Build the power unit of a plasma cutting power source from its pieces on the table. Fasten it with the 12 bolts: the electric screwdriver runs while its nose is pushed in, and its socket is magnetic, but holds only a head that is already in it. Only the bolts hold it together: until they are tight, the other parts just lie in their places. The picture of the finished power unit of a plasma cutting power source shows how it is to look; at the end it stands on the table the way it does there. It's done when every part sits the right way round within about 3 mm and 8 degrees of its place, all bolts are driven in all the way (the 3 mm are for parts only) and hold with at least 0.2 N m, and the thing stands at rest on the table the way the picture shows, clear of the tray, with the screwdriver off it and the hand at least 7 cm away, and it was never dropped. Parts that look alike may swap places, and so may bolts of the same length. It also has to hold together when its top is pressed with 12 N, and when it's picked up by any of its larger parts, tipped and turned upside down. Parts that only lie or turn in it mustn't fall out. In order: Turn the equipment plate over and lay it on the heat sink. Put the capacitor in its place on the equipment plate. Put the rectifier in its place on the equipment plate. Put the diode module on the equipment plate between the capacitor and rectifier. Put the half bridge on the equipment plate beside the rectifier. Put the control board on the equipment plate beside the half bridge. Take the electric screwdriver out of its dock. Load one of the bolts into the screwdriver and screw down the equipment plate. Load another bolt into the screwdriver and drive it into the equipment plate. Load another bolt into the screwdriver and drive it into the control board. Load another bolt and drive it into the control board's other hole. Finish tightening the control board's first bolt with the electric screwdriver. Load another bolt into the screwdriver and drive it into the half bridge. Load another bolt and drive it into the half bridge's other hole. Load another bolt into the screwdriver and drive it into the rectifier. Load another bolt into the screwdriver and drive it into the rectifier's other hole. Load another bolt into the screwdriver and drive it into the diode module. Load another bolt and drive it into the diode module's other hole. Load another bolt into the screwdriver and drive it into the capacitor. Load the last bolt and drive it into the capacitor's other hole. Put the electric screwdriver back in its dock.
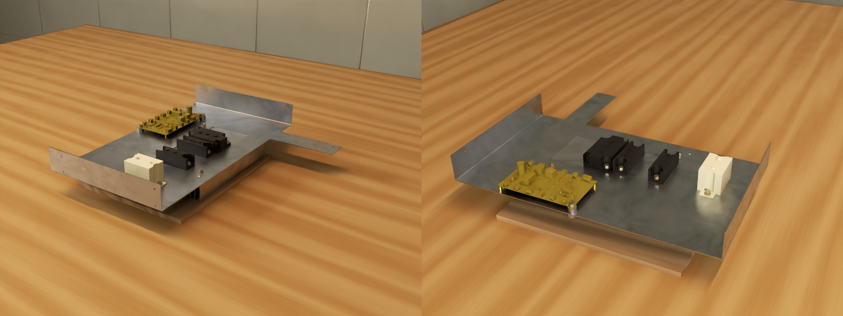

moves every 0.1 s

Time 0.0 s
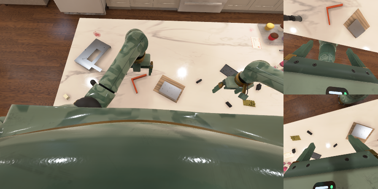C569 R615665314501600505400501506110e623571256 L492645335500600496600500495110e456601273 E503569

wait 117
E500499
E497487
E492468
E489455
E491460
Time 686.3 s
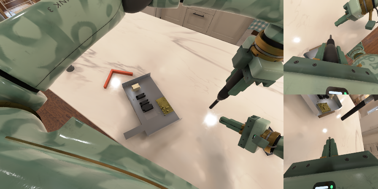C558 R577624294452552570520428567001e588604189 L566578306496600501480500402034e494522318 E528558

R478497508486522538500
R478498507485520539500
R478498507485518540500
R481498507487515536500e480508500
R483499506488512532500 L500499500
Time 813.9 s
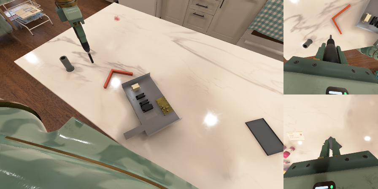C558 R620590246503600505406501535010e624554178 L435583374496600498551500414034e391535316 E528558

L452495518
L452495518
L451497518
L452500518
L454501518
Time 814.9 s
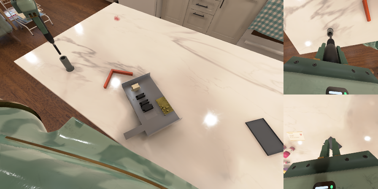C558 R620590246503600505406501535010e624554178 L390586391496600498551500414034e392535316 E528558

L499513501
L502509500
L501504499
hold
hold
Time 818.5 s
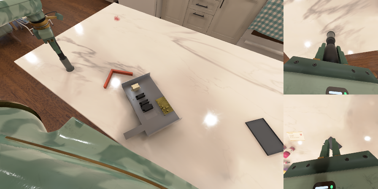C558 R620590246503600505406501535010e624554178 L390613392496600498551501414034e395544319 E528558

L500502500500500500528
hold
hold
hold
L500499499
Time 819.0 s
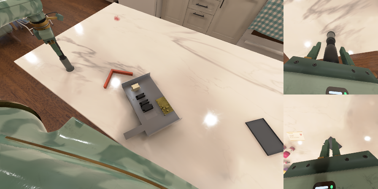C558 R620590246503600505406501535010e624554178 L390614392496600498551501414062e395544319 E528558

L500496499
L499491500
L499483500
L500475499
L500468498
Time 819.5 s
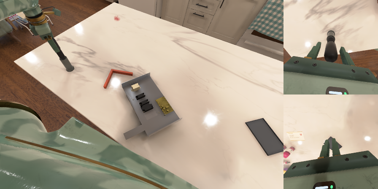C558 R620590246503600505406501535010e624554178 L390607392496600499551501414062e393541317 E528558

L500464499
L500465500
L500467500e500488501
L500474500
L500483500
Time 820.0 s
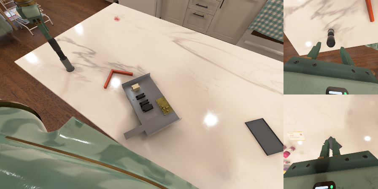C558 R621591247503600505406501535010e624555178 L390590392496600499551501414062e392536317 E528558

L500492499
L500497500
hold
hold
hold
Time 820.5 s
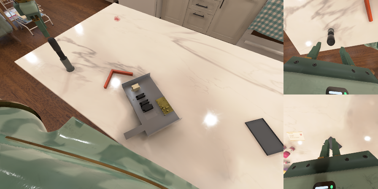C558 R621591247503600505406501535010e624555178 L390588392496600498551501414062e392536317 E528558

hold
hold
hold
hold
hold
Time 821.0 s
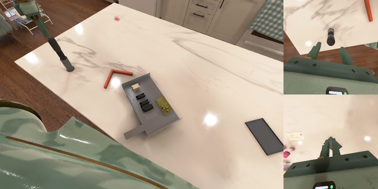C558 R621591247503600505406501535010e624555178 L390588392496600498551501414062e392536317 E528558

done
